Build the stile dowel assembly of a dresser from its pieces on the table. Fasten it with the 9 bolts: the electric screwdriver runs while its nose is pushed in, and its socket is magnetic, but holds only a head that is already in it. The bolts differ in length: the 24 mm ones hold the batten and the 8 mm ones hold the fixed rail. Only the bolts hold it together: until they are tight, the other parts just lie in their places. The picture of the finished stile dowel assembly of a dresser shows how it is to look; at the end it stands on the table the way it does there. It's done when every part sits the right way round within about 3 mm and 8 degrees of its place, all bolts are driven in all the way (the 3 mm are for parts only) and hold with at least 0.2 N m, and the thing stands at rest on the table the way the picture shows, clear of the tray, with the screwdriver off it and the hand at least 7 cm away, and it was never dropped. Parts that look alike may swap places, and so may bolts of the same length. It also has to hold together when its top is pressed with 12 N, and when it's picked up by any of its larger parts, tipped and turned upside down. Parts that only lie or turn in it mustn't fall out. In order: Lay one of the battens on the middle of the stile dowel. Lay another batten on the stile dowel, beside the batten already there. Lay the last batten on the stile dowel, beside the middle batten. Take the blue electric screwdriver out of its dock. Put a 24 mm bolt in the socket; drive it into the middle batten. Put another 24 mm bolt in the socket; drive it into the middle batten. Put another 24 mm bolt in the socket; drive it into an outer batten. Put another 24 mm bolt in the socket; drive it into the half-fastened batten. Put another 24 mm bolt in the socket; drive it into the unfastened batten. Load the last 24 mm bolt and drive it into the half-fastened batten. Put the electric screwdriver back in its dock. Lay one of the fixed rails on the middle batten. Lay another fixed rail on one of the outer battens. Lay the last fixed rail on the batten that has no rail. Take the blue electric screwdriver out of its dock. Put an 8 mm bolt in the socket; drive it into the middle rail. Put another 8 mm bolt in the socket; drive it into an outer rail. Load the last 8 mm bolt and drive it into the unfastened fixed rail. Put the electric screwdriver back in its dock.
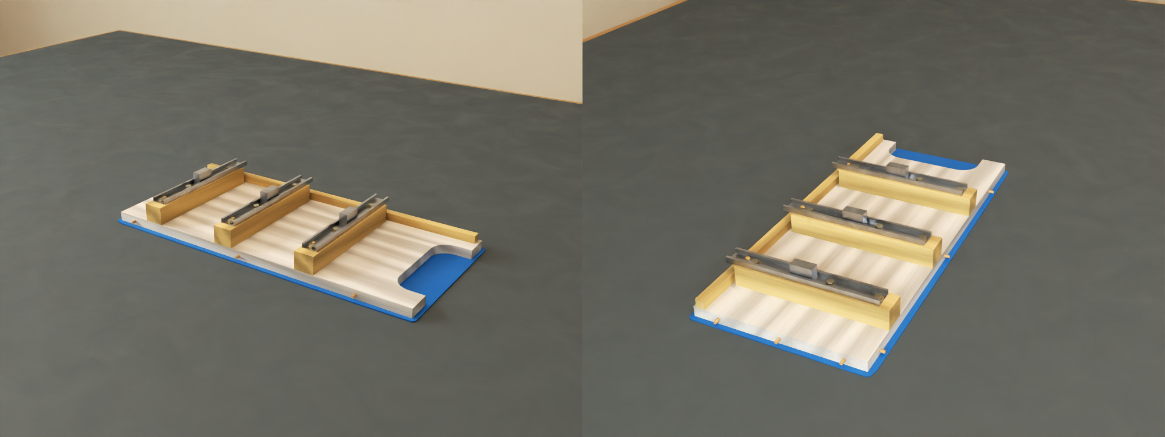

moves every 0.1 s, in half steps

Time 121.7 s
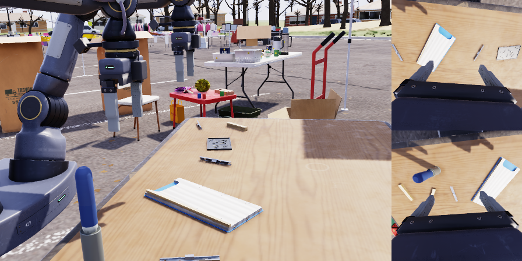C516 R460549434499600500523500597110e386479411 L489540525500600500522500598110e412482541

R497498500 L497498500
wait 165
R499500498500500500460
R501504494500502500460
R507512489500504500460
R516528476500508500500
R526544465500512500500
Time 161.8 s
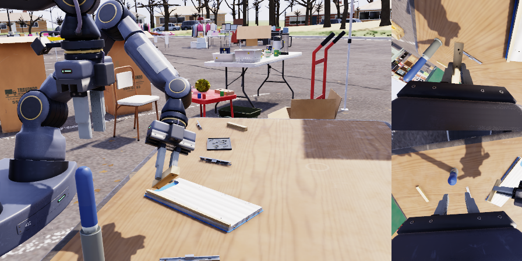C516 R450547409500600500525500597039e372478398 L477588449485574435591536521018e440497530

L546536558531548456500
L549534558532550460500
L550532560533552465500
L548530561533554467500
L548528561532556470500
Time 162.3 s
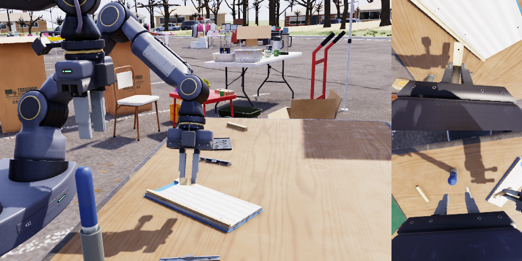C516 R450547409500600500525500597039e372478398 L490597464491593464598502481018e442499525

L547530562535558473500
L546530561535556479500e517518465
L541532555533552483500
L535532549528544487500
L521532535520530493500
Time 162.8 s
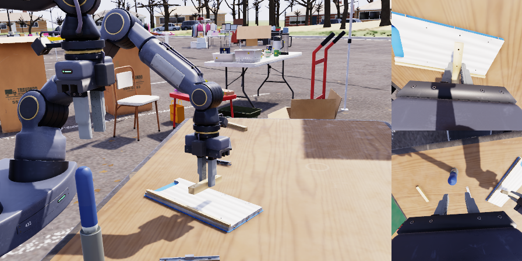C516 R450547409500600500525500597039e372478398 L502605479498600494578498437018e447503517

L512530521513520497500
L504522507
L500514503
hold
hold
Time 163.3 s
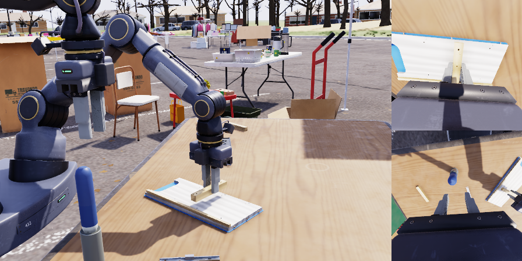C516 R450547409500600500525500597039e372478398 L503610482499600500572501431018e449506516

hold
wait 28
L498500501
L498506501500500497500
L498512501502500496500
L498518501502500496500
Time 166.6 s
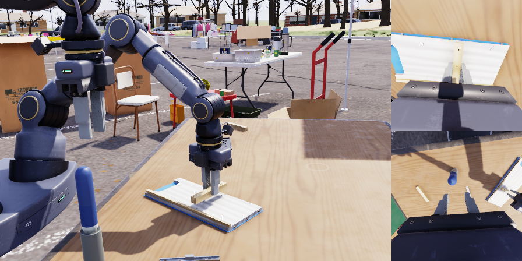C516 R450547409500600500525500597039e372478398 L503612482500600501572500431018e449506515

L498518501
L498514501500500497500
L498508501
L498506501
L498506501
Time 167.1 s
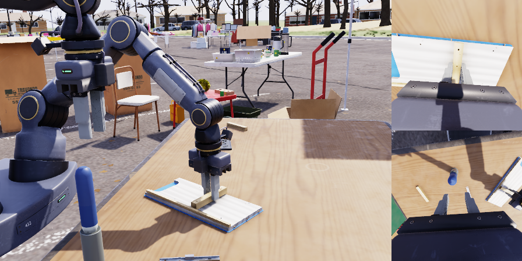C516 R450547409500600500525500597039e372478398 L503615482502600501572499431018e450508514

L498506501
L497504500
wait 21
L498502501502500499514
hold
hold
hold
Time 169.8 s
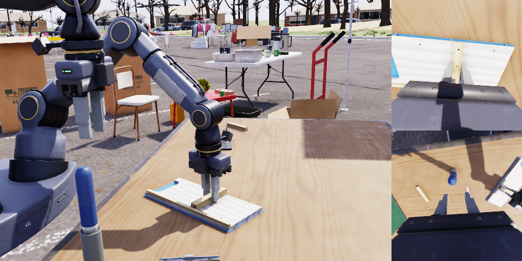C516 R450547409500600500525500597039e372478398 L503616482502600501572499431026e450508514

hold
hold
L497496500
L497490500500500500500
L498482501
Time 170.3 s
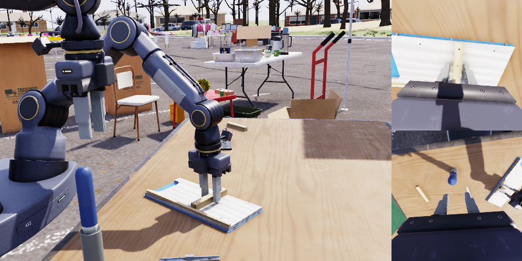C516 R450547409500600500525500597039e372478398 L503615482502600502572500431032e450508514

L500468500
L498454501
L497446500
L496450501
L498462501
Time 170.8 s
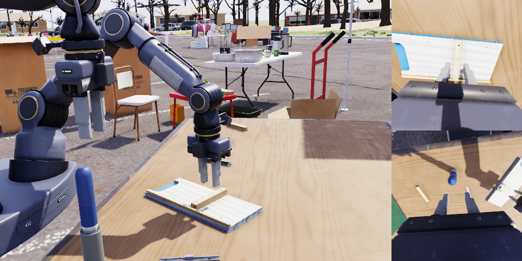C516 R450547409500600500525500597039e372478398 L503604482502600501572499431032e446503516

L498474501
L498488501
hold
hold
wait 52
R499500498
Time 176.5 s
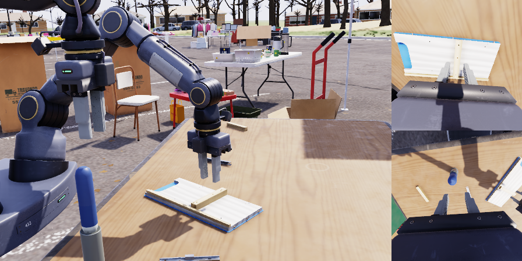C516 R450547409500600500525500597039e372478398 L503602482502600502572500431032e445502517

R501506494500498500500
R503518485500496500500
R506536469500494500500
R507550452500492500500
R508562441500490500500
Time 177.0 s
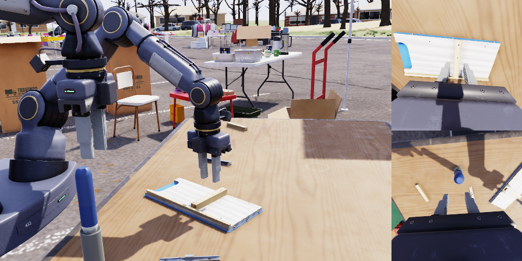C516 R451556401500600500520500598039e375479397 L503602482502600501572500431032e445502517

R510568434500488500500
R510572431500486500500
R512568433500486500500
R512570433499486498500
R512570433499488498500
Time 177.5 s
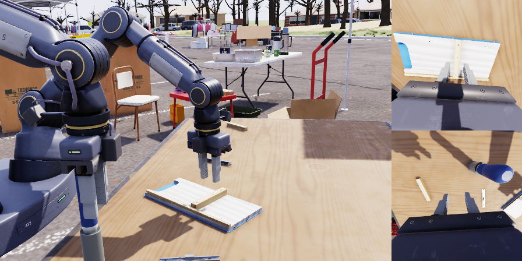C516 R454574384499600500508500600039e383482394 L503602482502600501572500431032e445502517

R509572433499488498500
R509572433499488498500
R507572434500486500500
R509570435500486500500
R510564440499488498500
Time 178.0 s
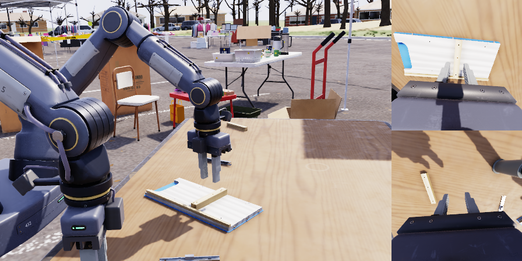C516 R457593366499600501496499600039e395490387 L503602482502600502572500431032e445502517

R507552450499490498500
R505534465
R503518479499496498500
hold
R499500498
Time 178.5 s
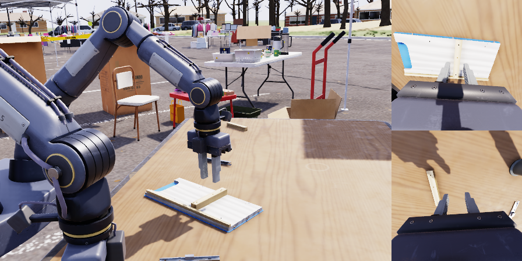C516 R458600360499600500492500600039e400495382 L503602482502600502572500431032e445502517

hold
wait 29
R499500493
R502504483
R503510469
R505518456
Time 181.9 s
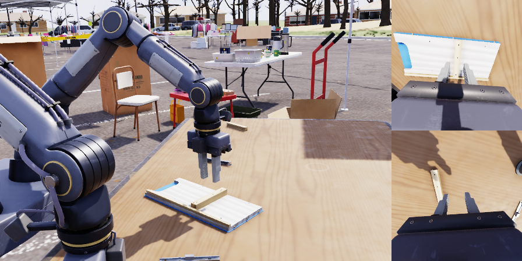C516 R459602355499600500492500600039e401496381 L503602482502600502572500431032e445502517

R505526446
R506534445
R505538449
R504540458
R503540472500502500500
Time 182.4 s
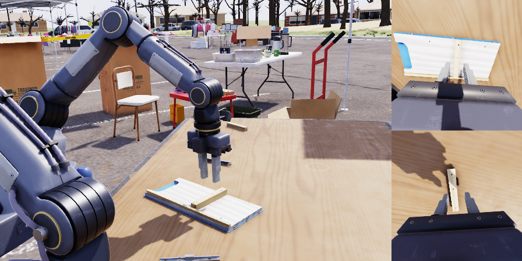C516 R460612342499600501492499600039e406505374 L503602482502600502572500431032e445502517

R500536484
R499528496
R498522501
R497516503
R498510501
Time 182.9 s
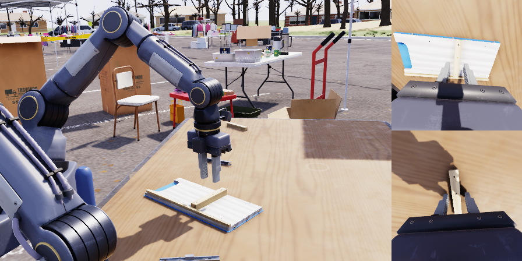C516 R460618341499600501493499600039e408510372 L503602482502600502572500431032e445502517

hold
hold
R498498501
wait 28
R498498501500500500462
hold
hold
hold
hold
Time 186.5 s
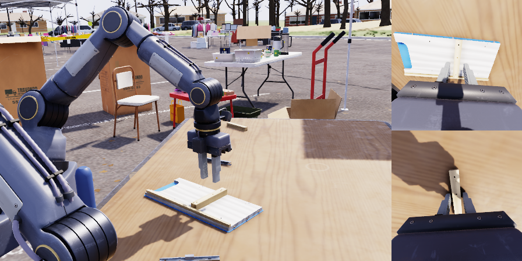C516 R460619341499600501493499600022e409511372 L503602482502600502572500431032e445502517

hold
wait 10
R498496501 L498496501
R498490501 L500488500
R498480501 L500480500
R498468501 L500470500
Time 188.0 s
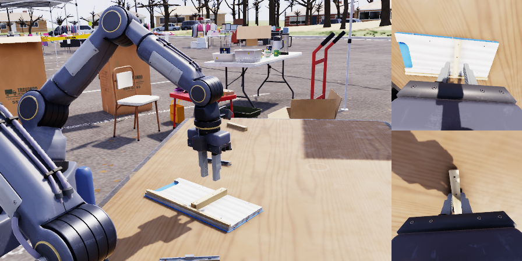C516 R461617341499600501493499600018e408510372 L503600482502600502572500431032e445501517

R498454501 L498470501
R498436501 L498474501
R498422501 L497484503
R498422501 L498492501
R498434501
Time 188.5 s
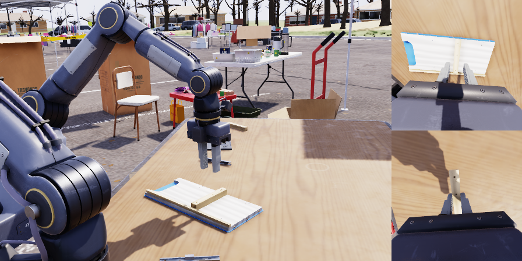C516 R461601341499600501493499600018e403502375 L503595482502600502572500431032e443499518

R498454501
R497474503
hold
R498496501
hold
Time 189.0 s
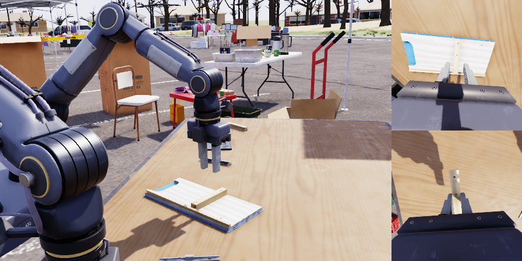C516 R460595341499600501493499600018e401500376 L503595482502600502572500431032e443499518

R498498501
hold
B500505500
B500517500
B500534500
B500547500
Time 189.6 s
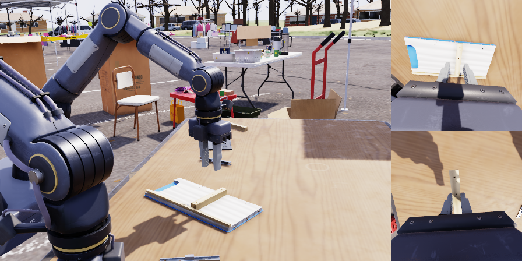C516 R462595347499600501493499600018e402500383 L505595488502600502572500431032e444499524

B500554500
B500554500
B500549500
B500539500
B500523501
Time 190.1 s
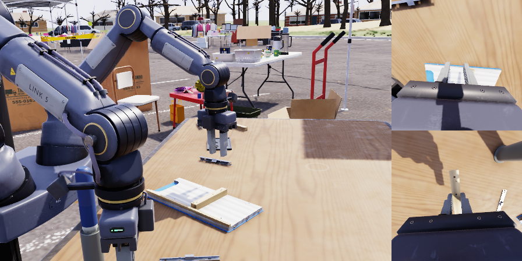C516 R468595373499600501493499600018e408500408 L511595514502600501572499431032e450499549

hold
hold
hold
hold
hold
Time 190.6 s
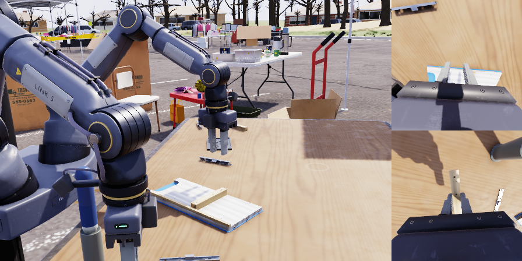C516 R468595374499600501493499600018e409500410 L511595515502600502572500431032e451499551

hold
hold
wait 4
R500498503500502500500
R502496509500508500500
R509494521500520500500
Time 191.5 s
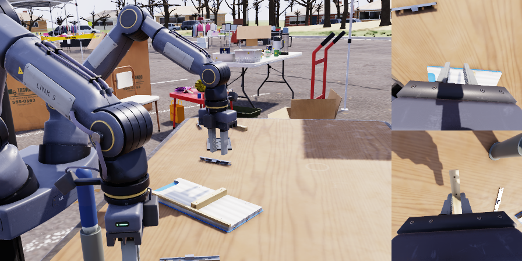C516 R469595375499600501495499600018e409500410 L511595515502600502572500431032e451499551

R522492545500534500500
R532490567500548500500
R541488583500560500500
R543488589500566500500
R543492589500566500500
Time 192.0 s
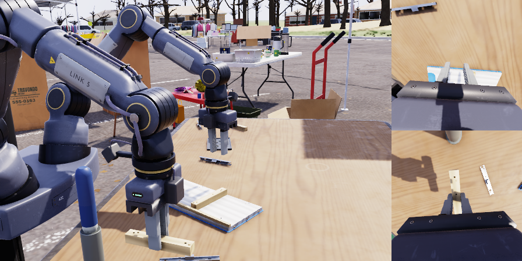C516 R479592394499600501544500590018e414497419 L511595516502600502572500431032e451499551

R543496589500566500500
R546500592500568500500
R546504592500568500500
R546506592500568500500
R546508592500568500500
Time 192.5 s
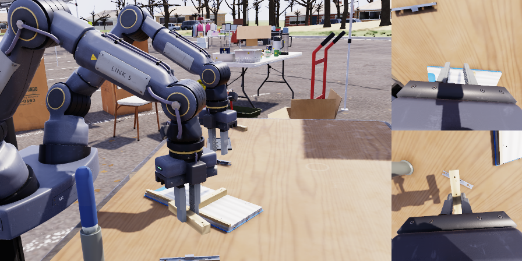C516 R490593415499600500584501554018e423498433 L511595516502600502572500431032e451499551

R543508592499568498500
R540508592500568497500
R542508588502568499500
R543512586500568500500
R546516587500566500500
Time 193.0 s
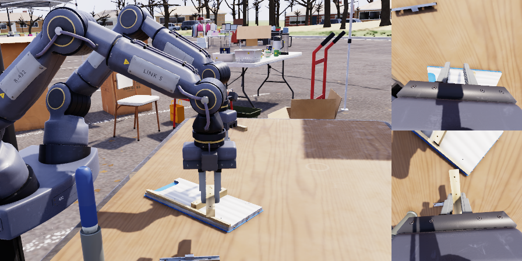C516 R503597440499600499600501490018e432503450 L511595516502600502572500431032e450499551

R546522589500566500500
R545526588502564499500
R543530589500564497500
R540532579499558498500
R534534566500548500500
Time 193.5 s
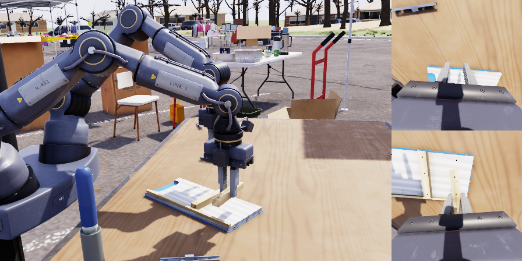C516 R514604462499600499580500440018e440516465 L511595516502600501572500431032e450499551

R523534543500534500500
R511528525502520499500
R503520510
R498512501
R499504498500500500500
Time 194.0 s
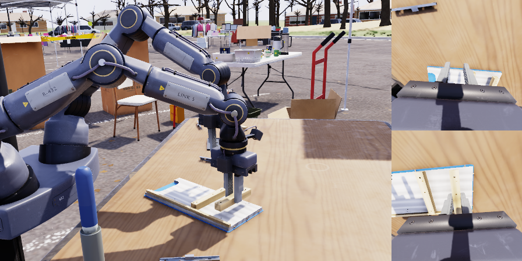C516 R517610467500600500572500431018e443523469 L511595516502600501572500431032e450499551

hold
R497498500
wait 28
R497500500
R497506500
R497514500
